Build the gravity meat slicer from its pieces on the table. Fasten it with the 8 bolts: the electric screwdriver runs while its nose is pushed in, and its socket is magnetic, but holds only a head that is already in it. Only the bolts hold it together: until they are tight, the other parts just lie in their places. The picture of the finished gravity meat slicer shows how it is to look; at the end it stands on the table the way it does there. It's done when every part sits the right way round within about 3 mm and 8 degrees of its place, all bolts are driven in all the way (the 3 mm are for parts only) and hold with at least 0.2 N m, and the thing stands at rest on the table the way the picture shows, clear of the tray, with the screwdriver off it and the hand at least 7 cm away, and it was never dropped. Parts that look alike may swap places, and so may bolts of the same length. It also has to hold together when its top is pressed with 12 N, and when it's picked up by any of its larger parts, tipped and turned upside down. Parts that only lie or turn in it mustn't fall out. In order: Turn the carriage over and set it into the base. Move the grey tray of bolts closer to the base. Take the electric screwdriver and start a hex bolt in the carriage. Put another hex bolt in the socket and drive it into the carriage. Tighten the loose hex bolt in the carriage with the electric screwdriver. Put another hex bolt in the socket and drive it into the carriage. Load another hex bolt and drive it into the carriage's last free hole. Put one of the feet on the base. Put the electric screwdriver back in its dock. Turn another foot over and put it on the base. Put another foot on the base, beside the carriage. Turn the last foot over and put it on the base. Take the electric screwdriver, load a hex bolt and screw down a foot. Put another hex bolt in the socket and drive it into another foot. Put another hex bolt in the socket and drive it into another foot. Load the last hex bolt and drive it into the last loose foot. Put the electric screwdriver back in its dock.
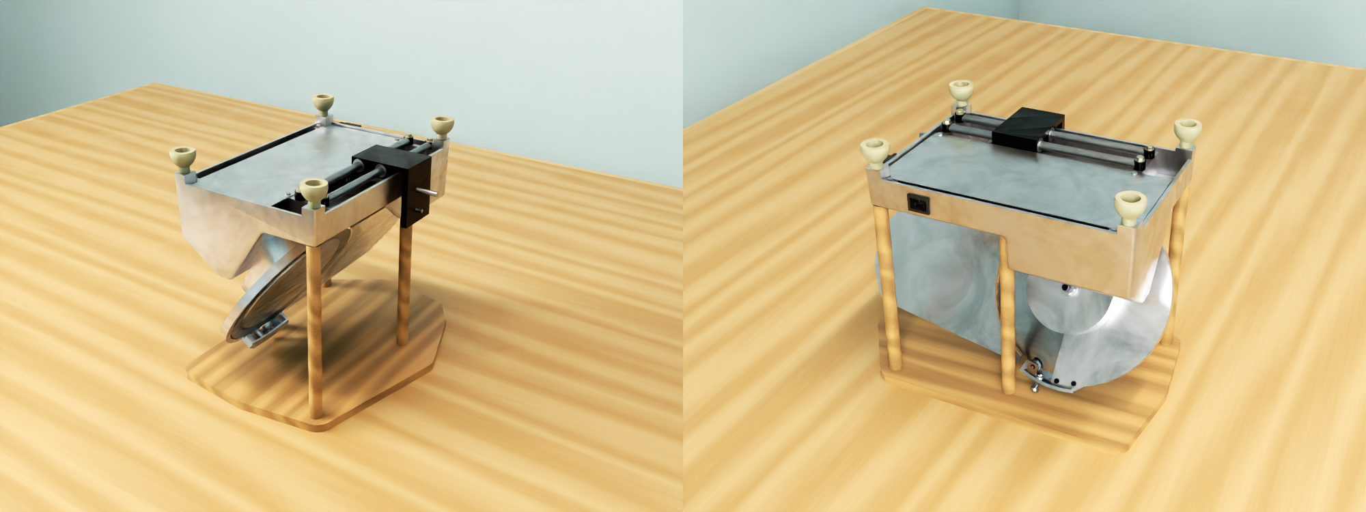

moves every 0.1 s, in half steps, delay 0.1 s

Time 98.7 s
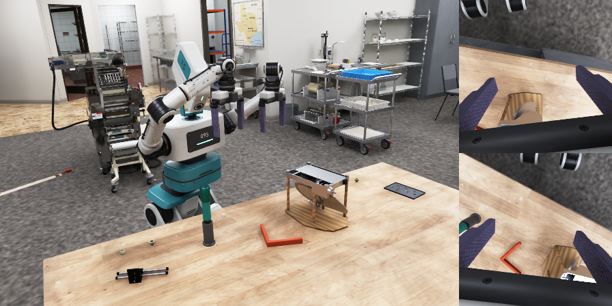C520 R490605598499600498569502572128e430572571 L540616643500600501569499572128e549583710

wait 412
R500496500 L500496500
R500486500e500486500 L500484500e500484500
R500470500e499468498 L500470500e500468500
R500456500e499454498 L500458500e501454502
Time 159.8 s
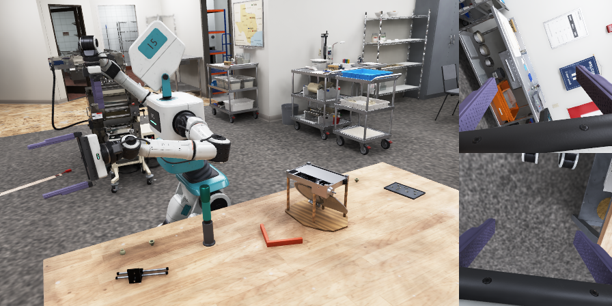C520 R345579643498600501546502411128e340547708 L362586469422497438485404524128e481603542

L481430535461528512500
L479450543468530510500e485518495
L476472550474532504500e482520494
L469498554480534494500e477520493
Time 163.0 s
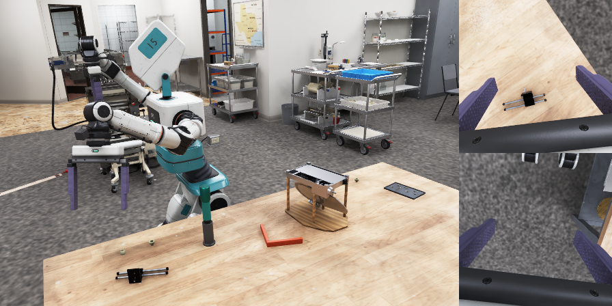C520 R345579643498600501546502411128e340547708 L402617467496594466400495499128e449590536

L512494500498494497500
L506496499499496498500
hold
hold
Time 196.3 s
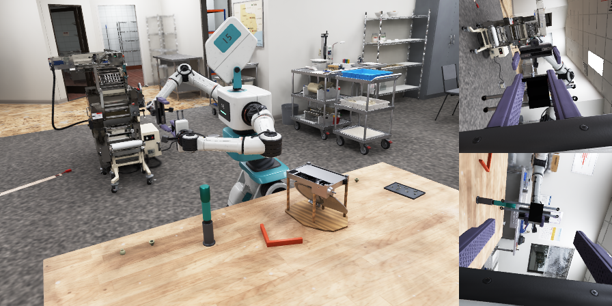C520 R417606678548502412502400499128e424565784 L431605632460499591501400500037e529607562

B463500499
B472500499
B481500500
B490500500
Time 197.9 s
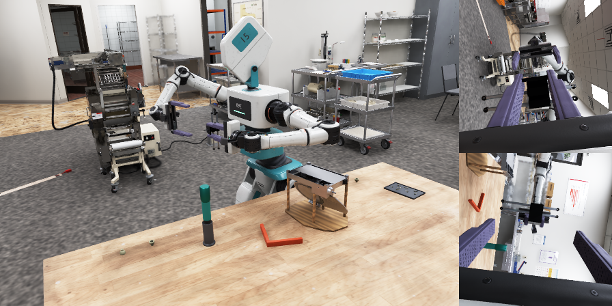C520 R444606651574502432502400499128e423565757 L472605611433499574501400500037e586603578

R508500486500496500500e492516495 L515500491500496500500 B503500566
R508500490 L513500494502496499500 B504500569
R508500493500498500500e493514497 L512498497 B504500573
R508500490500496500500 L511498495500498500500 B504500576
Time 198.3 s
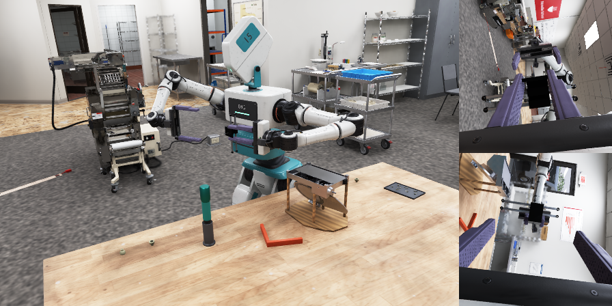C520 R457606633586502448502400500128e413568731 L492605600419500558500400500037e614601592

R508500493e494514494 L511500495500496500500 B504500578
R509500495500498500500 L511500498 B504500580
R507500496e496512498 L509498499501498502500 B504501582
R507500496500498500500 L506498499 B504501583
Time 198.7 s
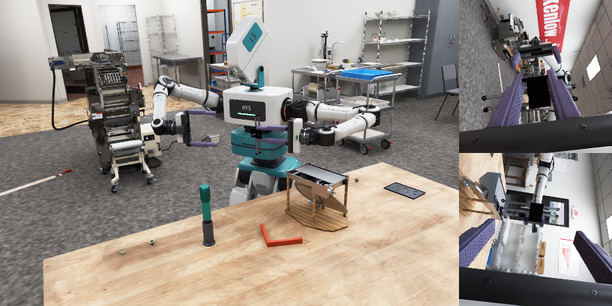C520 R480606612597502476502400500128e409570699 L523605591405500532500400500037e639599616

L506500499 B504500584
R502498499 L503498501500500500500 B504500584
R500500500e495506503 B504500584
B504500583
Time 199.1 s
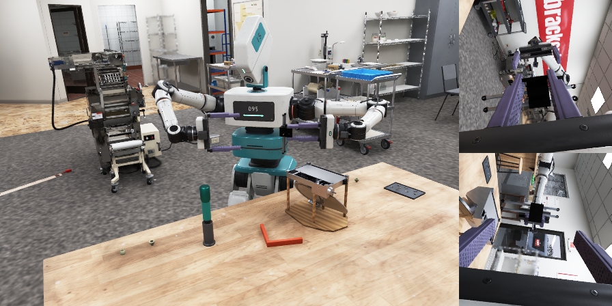C520 R505606600600502503502400501128e414571665 L552605591400499506501400500037e657599646

L498500501 B504500582
R498498501 B504501580
R497500502500502500500 L497500499 B504501578
R494500501e499490505 L493500497500502500500 B504500575
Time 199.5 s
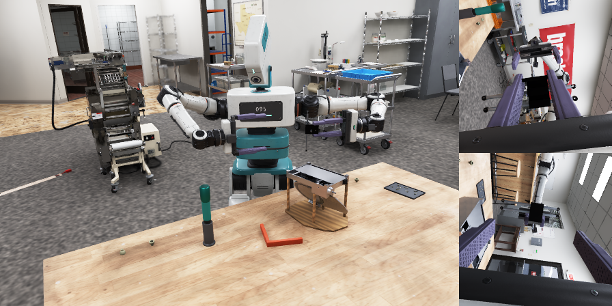C520 R531606595596502527502400501128e426572635 L579605598402499481501400500037e667599678

R491500501500502500500 L491498496 B504500573
R490500499500502500500e500488507 L490498495500502500500 B504500569
R490500499500504500500 L491498494500504500500 B503500565
R490500499500504500500e498484508 L490498495 B503500561
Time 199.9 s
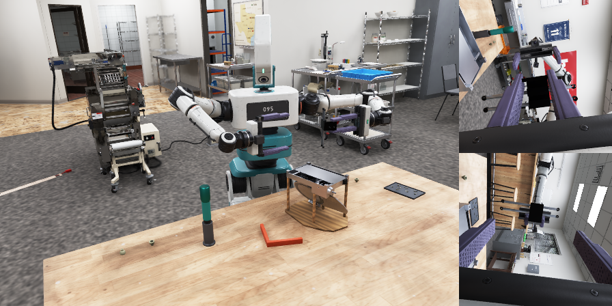C520 R550606595590502544501400501128e443570613 L597605607407500463500400500037e669600705

R486498497500504500500 L489498493500504500500 B503500557
R486500497e498486508 L489500490 B503500552
R485502495500504500500 L488500488499504503500 B502500547
R486498497500504500500e489490509 L487500489499504503500 B502500542
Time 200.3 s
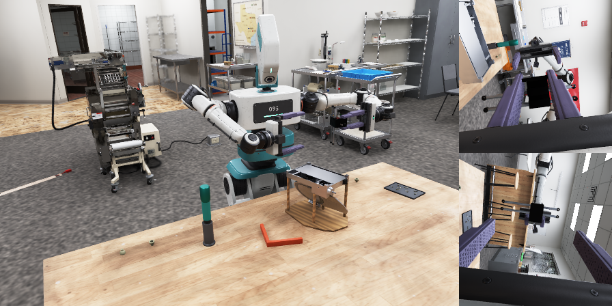C520 R567606599581502558501400502128e458567599 L611605617414500449500400500037e667602725

R484500496500506500500 L486498488500504500500 B502500536
R483500492500506500500 L486498485500504500500 B502500530
R482500490500506500500 L486500485500506500500 B501500524
R481500493500504500500e485494507 L486500485500506500500 B501500518
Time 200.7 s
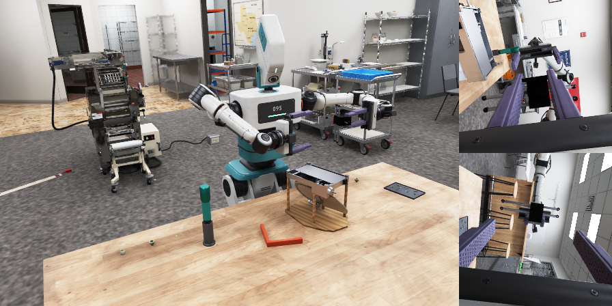C520 R574606601577502563501400502128e467566592 L617605623418499443500400501037e665604735

R481500493500504500500 L486498485500506500500 B500500512
R481500493500506500500 L485498483501504502500 B500500506
R481500493500506500500 L485498483501504502500
R484500493500504500500 L487498487500504500500
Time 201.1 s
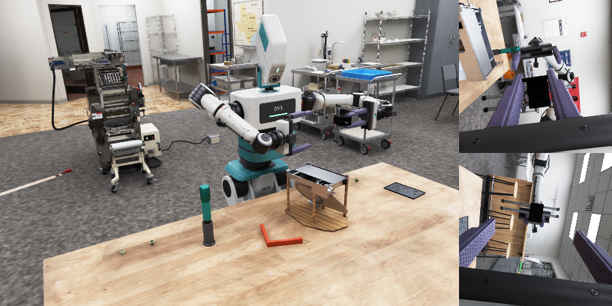C520 R573606600578502562501400502128e467565591 L616605622417499444501400500037e665606734

R491500496500502500500 L492500491
R493500497 L495500496498502501500
hold
hold
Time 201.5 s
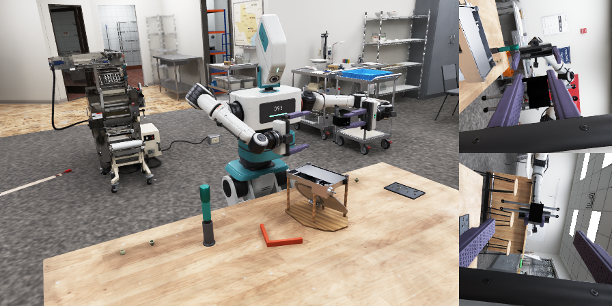C520 R571606599579502561501400502128e464565592 L614605620416499446500400501037e666608731

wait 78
R500500500500500500481
R497500495 L493500497
R494502487500500500460 L485500490
R491506477500500500460 L472502482
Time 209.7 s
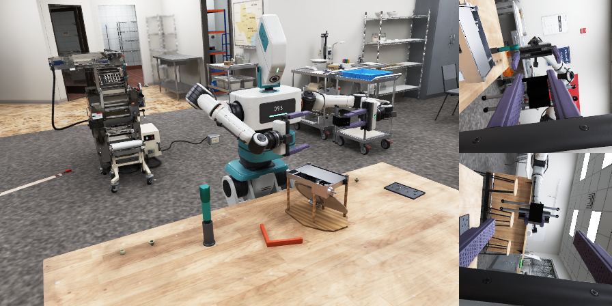C520 R571606599579502561501400502128e464565592 L614605620416499446500400501037e666608730

R489508474500500500460 L460504473
R488506477500500500464 L445504463
R490504480 L436504457
R494502487 L431504455
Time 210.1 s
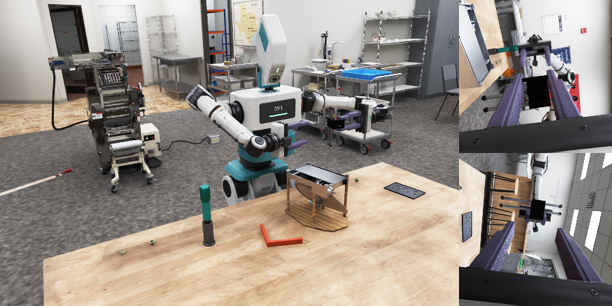C520 R568607594579502561501400502060e464567591 L605606614416499446500400501037e667610724

L431502455501498502500
L438500460
R499500503 L450502465
L464502475
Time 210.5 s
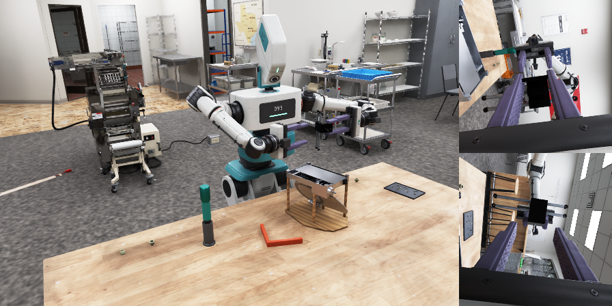C520 R568608592579502561501400502060e464567590 L592606605416499446501400501037e667614712

L475500485
L485500495
hold
hold
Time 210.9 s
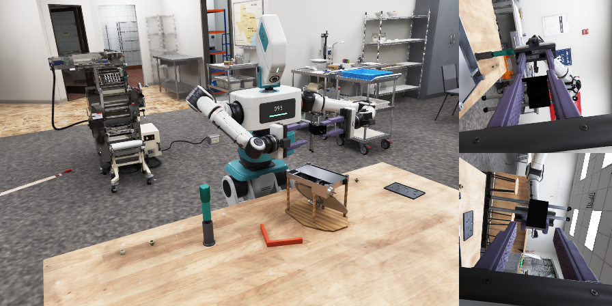C520 R568608592579502561501400502060e464567590 L585607600416499445501400501037e666615707

hold
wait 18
R500500500502500499503
R507498503
R512498509500500500493
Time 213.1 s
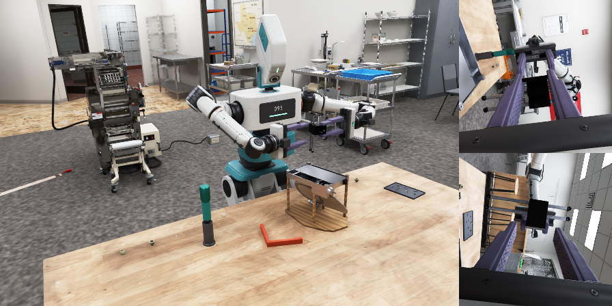C520 R568608592579502561501400501060e464567590 L585607600416499445501400501037e667615707

R525498518
R535498523500502500489
R535500523
R530500522
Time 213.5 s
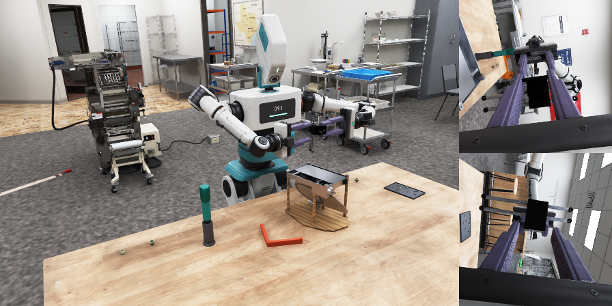C520 R572607595579501561501400501052e467567590 L585607600416499445501400501037e666615707

R521500515
R513500511
hold
R503500501
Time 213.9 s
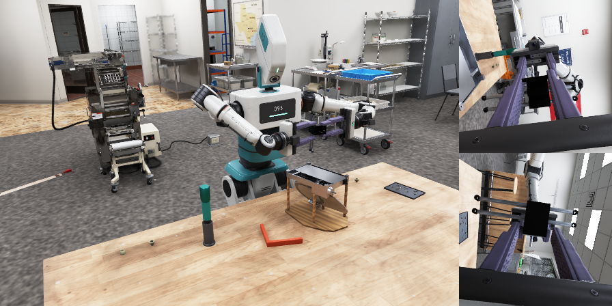C520 R578607599579501561501400501052e470566590 L585607600416499445501400501037e666615707

R500500500500500500460
R500500500500500500460
R500500500500500500460
R500500500500500500460
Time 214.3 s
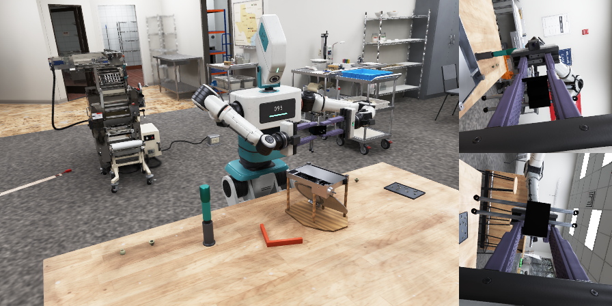C520 R578607599579501561501400501038e470566590 L585607600416499445501400501037e666615707

R500498500500500500490
R500498500500500500490
R500500500500500500490
hold
hold
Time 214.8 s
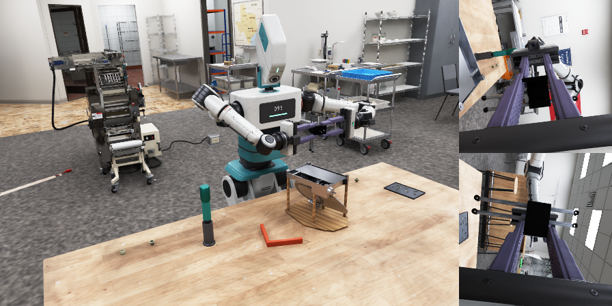C520 R578607599579502561501400501038e470566590 L585607600416499445501400501037e666615707

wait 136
L500500500500500500517
hold
hold
hold
hold
hold
R498498501
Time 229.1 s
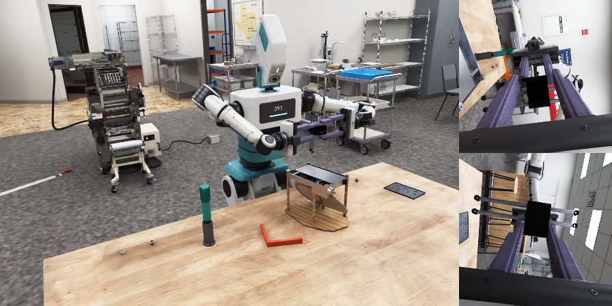C520 R578608599579502561501400501038e470566590 L585607600416499445501400501054e666615707

R495498499 L505500504
R490498499 L513500511
R485494498 L531500521
R478490495 L548502529502500499505
